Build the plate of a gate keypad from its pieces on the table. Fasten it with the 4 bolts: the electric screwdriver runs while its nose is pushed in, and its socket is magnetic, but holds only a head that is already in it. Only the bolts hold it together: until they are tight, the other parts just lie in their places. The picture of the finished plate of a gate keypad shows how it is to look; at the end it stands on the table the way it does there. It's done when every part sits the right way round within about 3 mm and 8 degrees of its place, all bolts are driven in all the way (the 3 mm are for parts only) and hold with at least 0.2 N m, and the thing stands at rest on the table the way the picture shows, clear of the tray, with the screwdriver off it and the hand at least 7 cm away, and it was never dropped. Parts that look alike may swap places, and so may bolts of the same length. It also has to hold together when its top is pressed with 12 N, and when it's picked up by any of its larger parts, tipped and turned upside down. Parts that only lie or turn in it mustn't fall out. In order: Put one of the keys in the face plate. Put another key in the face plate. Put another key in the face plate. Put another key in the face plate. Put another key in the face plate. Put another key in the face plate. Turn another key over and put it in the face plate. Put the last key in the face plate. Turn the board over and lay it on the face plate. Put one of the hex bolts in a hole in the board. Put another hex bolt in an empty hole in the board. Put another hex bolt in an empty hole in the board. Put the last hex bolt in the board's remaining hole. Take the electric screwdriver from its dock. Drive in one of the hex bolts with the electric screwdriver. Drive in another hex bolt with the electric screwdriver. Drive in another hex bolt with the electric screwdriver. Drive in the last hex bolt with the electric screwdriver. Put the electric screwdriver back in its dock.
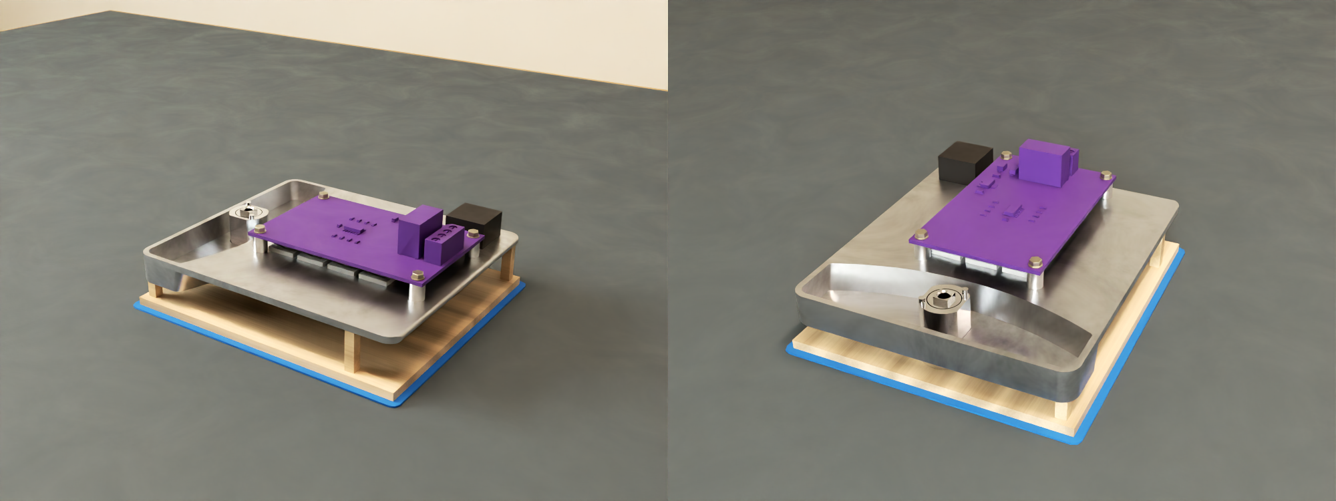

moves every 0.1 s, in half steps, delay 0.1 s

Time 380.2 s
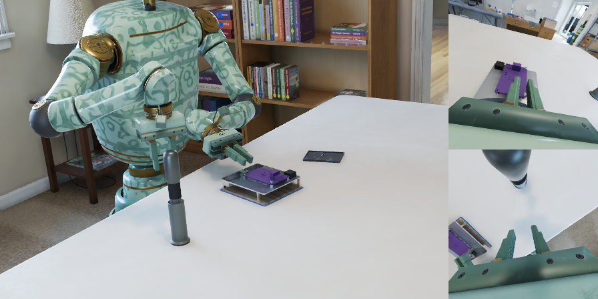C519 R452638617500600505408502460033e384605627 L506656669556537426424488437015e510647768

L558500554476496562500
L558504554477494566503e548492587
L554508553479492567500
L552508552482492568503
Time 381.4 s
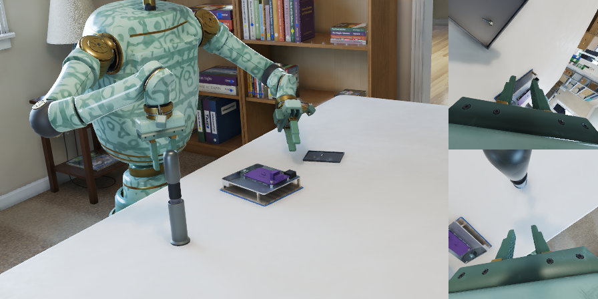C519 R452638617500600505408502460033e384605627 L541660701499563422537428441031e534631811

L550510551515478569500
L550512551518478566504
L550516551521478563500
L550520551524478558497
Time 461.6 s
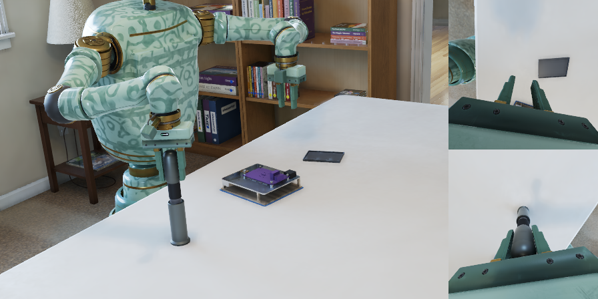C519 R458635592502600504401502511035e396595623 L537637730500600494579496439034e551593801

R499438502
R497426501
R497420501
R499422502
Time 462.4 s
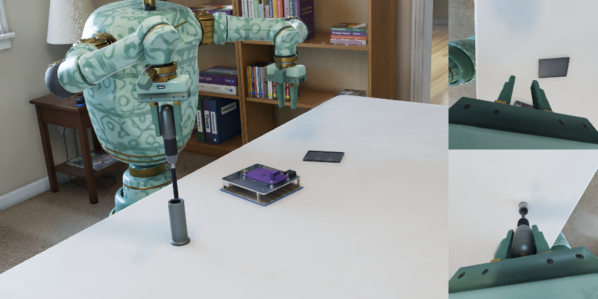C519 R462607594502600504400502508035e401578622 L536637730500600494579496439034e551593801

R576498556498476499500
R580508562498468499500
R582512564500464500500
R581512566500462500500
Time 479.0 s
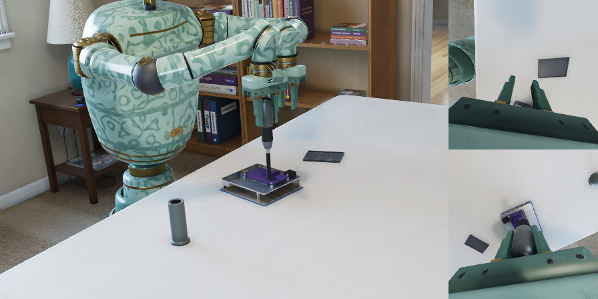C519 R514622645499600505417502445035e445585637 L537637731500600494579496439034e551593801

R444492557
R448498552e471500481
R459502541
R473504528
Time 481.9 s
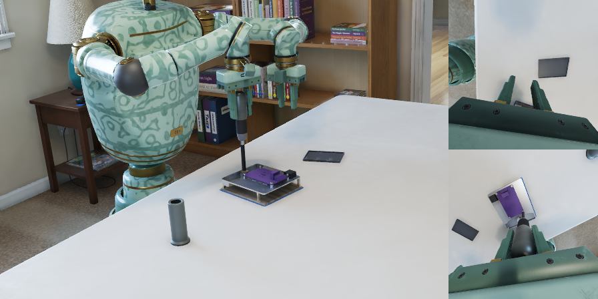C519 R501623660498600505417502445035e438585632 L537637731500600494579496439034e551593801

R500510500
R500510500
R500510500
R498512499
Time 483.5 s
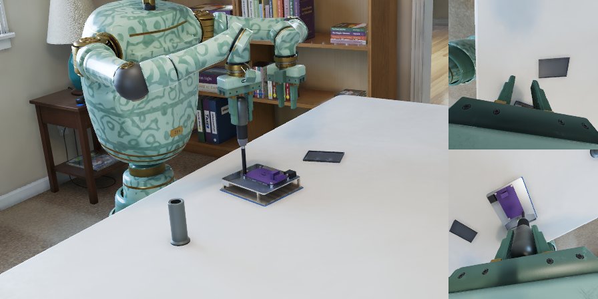C519 R501626660498600506417502445035e437588632 L536637731500600494579496439034e551593801

R498512499500500500500
hold
R500512500
hold
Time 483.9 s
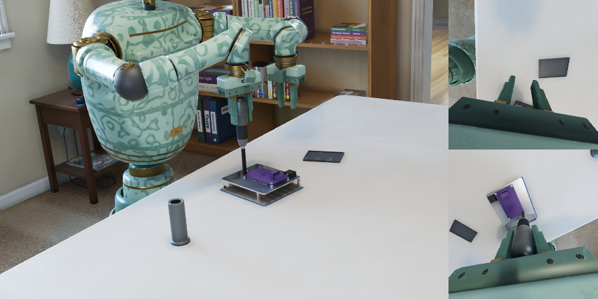C519 R501626660499600506417502445035e437588632 L536637731501600494579496439034e551593801

hold
R498512499
hold
hold
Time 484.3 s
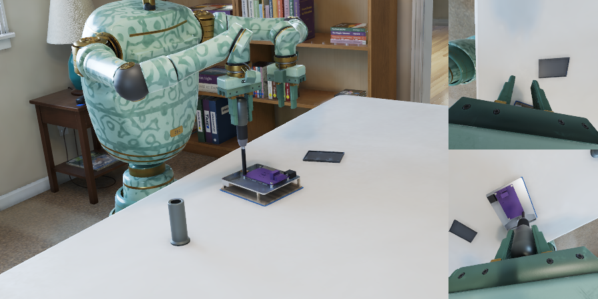C519 R501626660499600506417502445035e437588632 L536637731501600494579496439034e551593801

R500512500
hold
hold
R498512499
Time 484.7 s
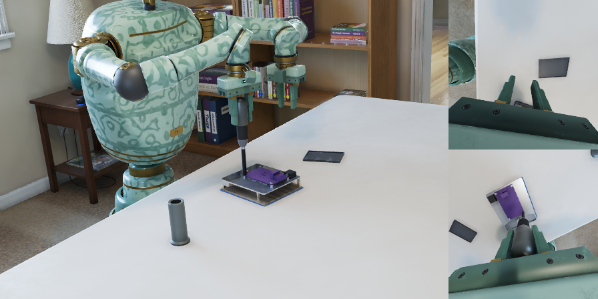C519 R501626660498600506417502445035e437588632 L536637731501600494579496439034e551593801

hold
hold
R500512500
hold
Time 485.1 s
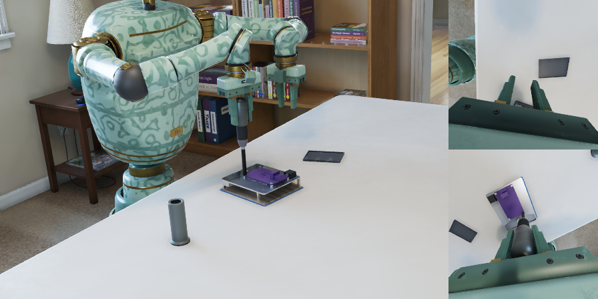C519 R501627660498600506417502445035e437588632 L536637731501600494579496439034e551593801

hold
R498512499
hold
hold
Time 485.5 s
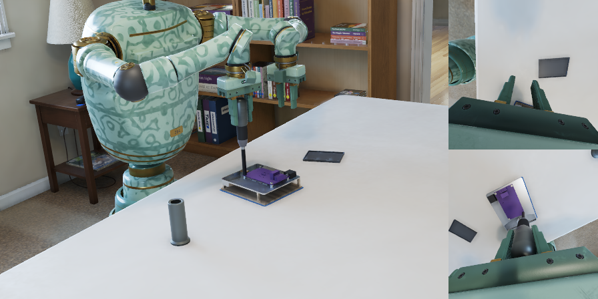C519 R501627660499600506417502444035e437588632 L536637731501600494579496439034e551593801

hold
hold
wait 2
R500514500e488354504
R500512500
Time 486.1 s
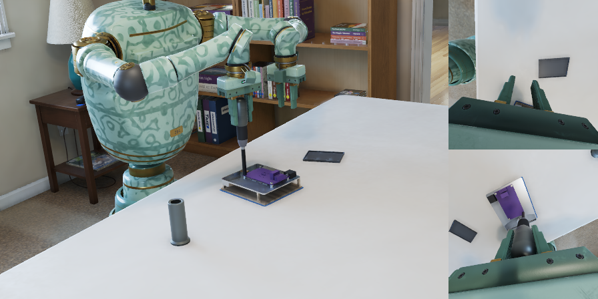C519 R501627660498600505417502444035e437580632 L536637731501600494579496439034e551593801

R499508493
R500500494
R502488496
R500476500
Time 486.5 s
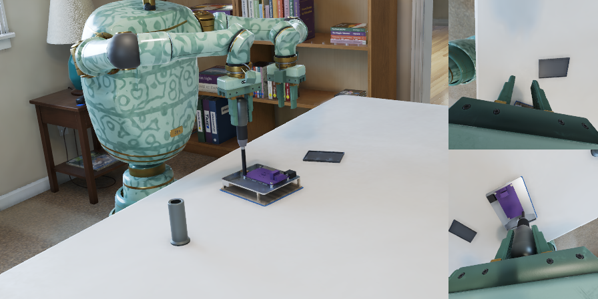C519 R501626660498600507417502445035e436568633 L537637731500600494579496439034e551593801

R513472516
R533470535
R542482544498500499500
R543494542
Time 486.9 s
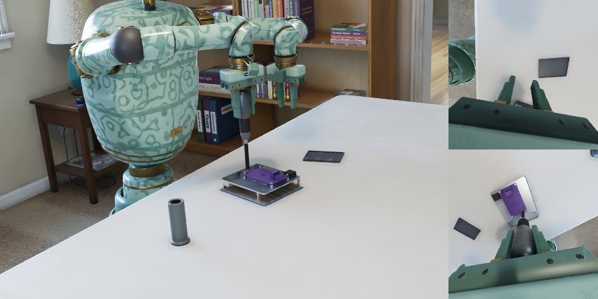C519 R506621664498600506417502445035e442565638 L536637731501600494579496439034e551593801

R531500530
R516504518
R507504509
R504502506
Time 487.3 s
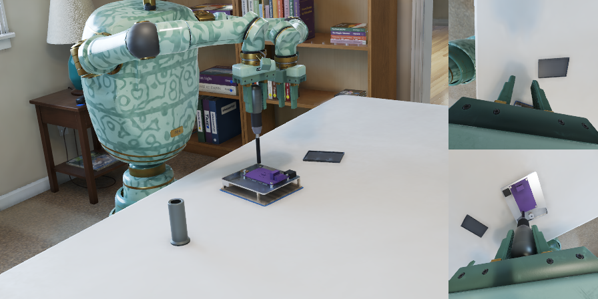C519 R512622670499600505417502445035e447565641 L537637731501600494579496439034e551593801

hold
hold
hold
hold
hold
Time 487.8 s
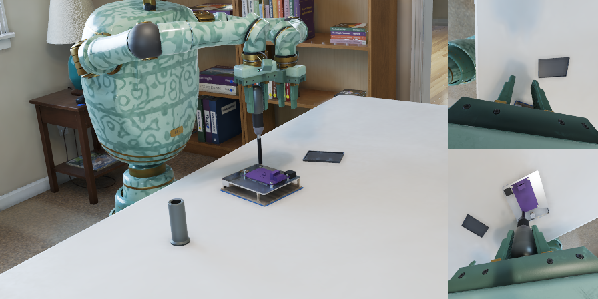C519 R512622670499600505417502445035e447565641 L537637731500600494579496439034e551593801

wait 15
R499502502
R499508502
R499512502
R499512502
R499512502
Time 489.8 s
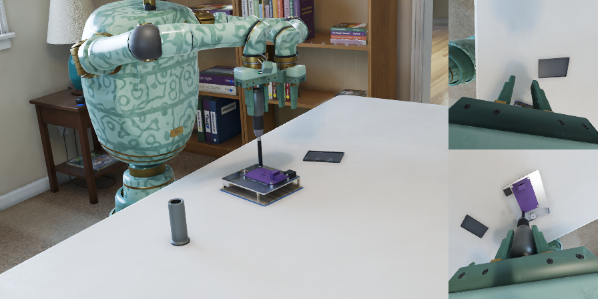C519 R512624671499600505417502445035e448566641 L537637731500600494579496439034e551593801

R498514499
hold
hold
R500510500
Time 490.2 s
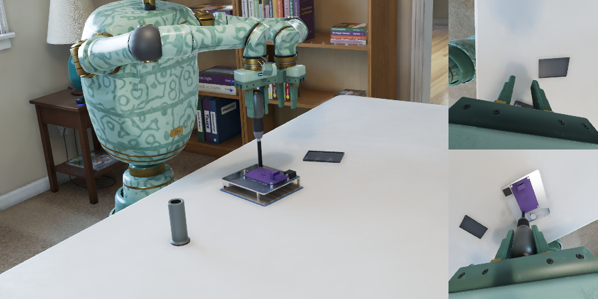C519 R512625670498600505417501445035e448567641 L536637731501600494579496439034e551593801

R502510501
R501512498
hold
R501508498
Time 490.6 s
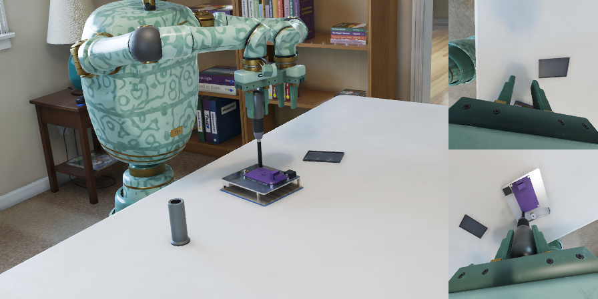C519 R512626671498600506417502445035e448568641 L536637731500600494579496439034e551593801

R500510500
hold
R499512497
hold
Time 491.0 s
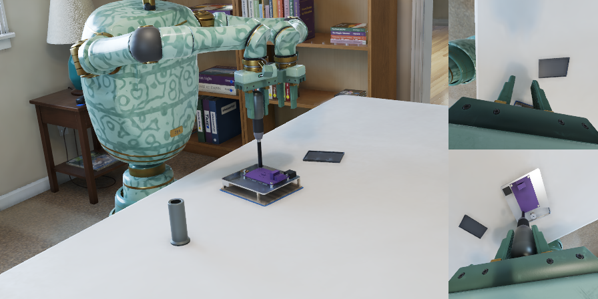C519 R512626671498600506417502445035e448568641 L536637731501600494579496439034e551593801

hold
hold
R501512498
hold
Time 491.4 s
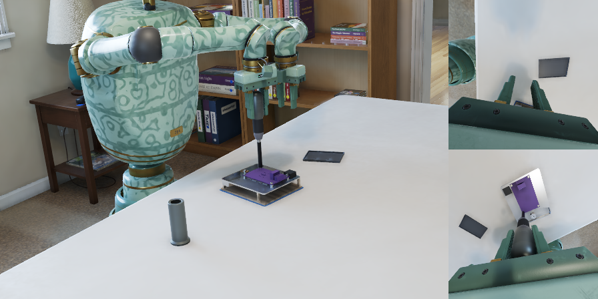C519 R512626671498600506417502445035e448568641 L536637731501600494579496439034e551593801

hold
hold
hold
R501512498
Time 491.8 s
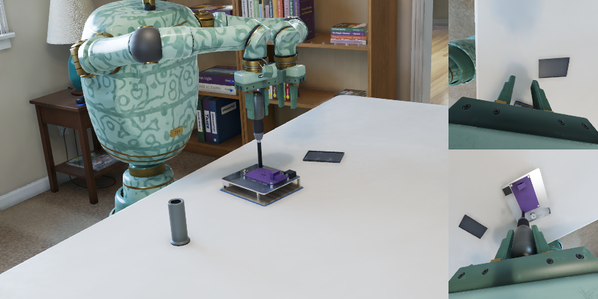C519 R512626671498600506417502445035e448568641 L536637731501600494579496439034e551593801

hold
hold
R499512497
hold
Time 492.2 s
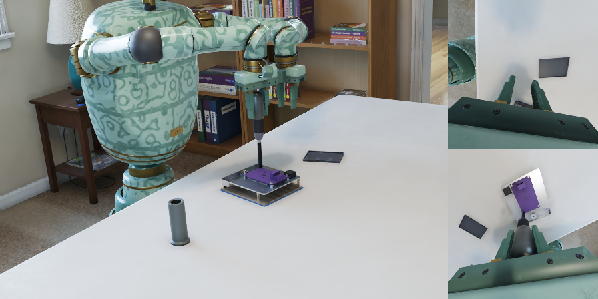C519 R512627671498600506417502445035e448568641 L536637731501600494579496439034e551593801

hold
R501512498
hold
hold
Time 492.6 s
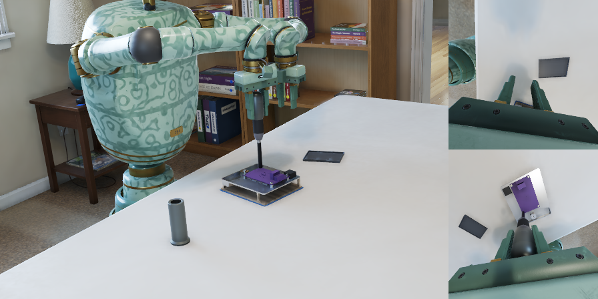C519 R512627671498600506417502445035e448568641 L536637731501600494579496439034e551593801

R499512497
hold
R501512498
R501514498
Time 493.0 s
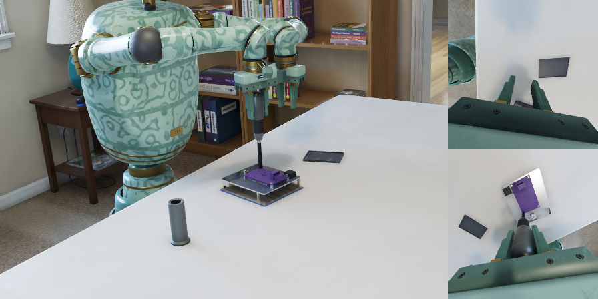C519 R512627671499600506417502444035e448568641 L536637731501600494579496439034e551593801

hold
hold
hold
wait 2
Re500474506
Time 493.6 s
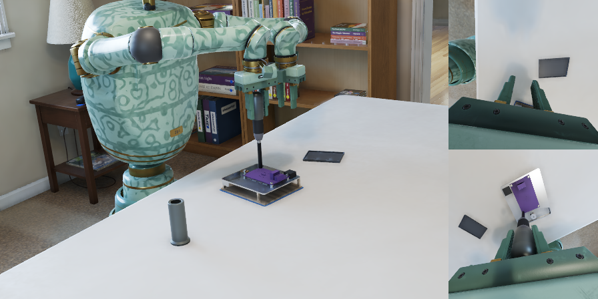C519 R512627671498600506417502445035e448568641 L536637731501600494579496439034e551593801

R501512498
R501506498
R499498497
R499486497
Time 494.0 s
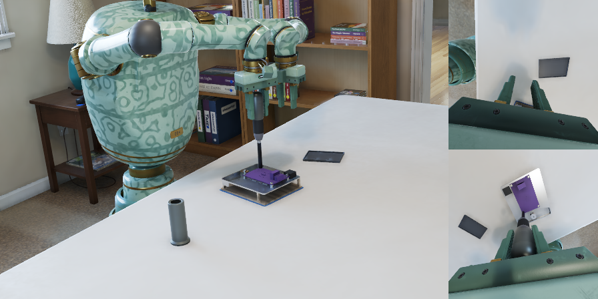C519 R512626671498600506417501445035e448564642 L537637731500600494579496439034e551593801

R502478494
R523472477
R541474459
R555484447
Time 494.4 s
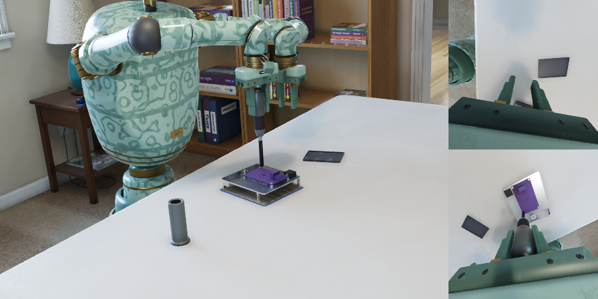C519 R515622667499600505417502445035e450563644 L536637731501600494579496439034e551593801

R559490442
R550496447
R539500458
R525504471
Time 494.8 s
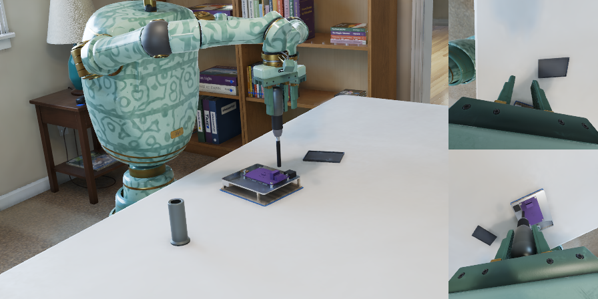C519 R527621655498600506417502445035e457567650 L537637730501600494579496439034e551593801

R514504482
R506502492
R502498496
hold
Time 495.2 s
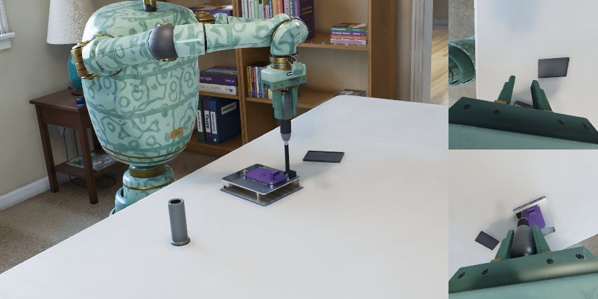C519 R530622652499600505417502445035e459569651 L537637730500600494579496439034e551593801

hold
R499498502
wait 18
R497502501
R495508502
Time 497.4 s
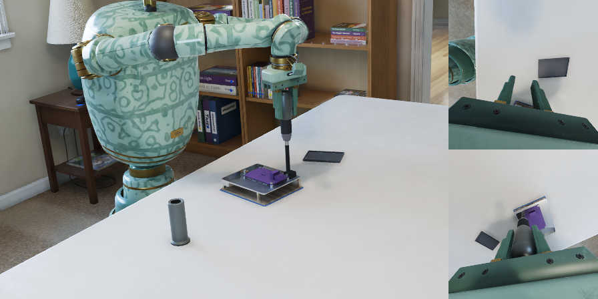C519 R530622652499600505417502445035e459569651 L537637731500600494579496439034e551593801

R495510502
R497510501
R499512502
R497514501
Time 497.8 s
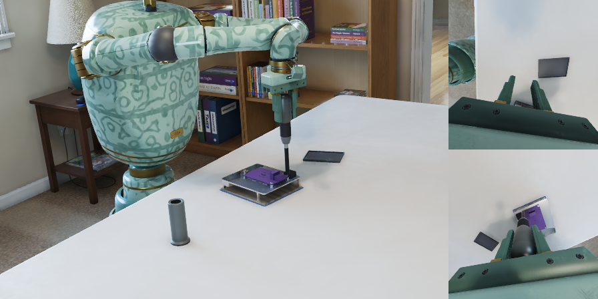C519 R529624652499600505417502445035e458570650 L536637731500600494579496439034e551593801

hold
R500510500
R500510500
R500512500
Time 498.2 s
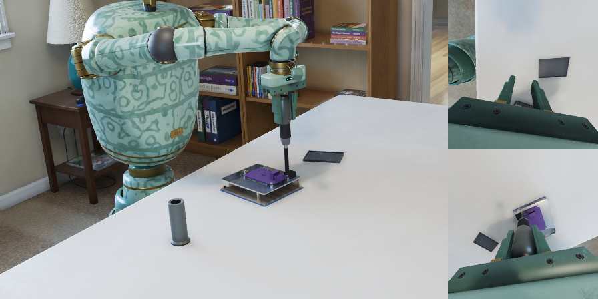C519 R529625652498600505417502445035e459571651 L536637731501600494579496439034e551593801

R501512498
R500510500
R500510500
R500510500
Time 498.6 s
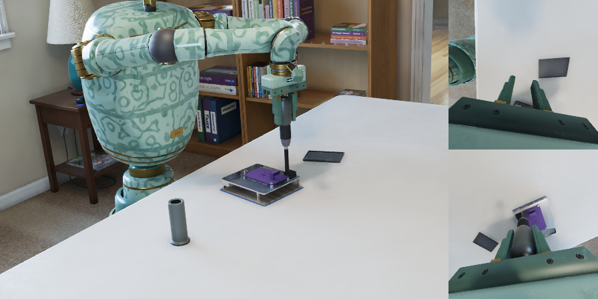C519 R529626652499600505417502445035e458571650 L536637731501600494579496439034e551593801

R500512500
hold
R500512500
hold
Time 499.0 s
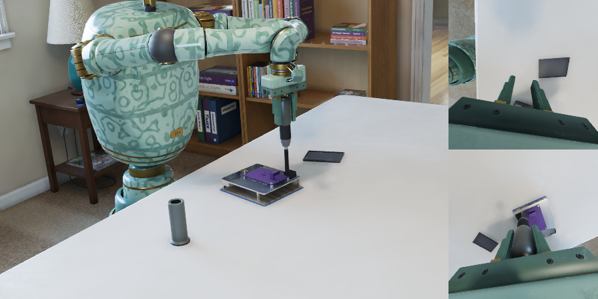C519 R529626652499600505417502445035e458571650 L536637731501600494579496439034e551593801

hold
R500514500
hold
hold
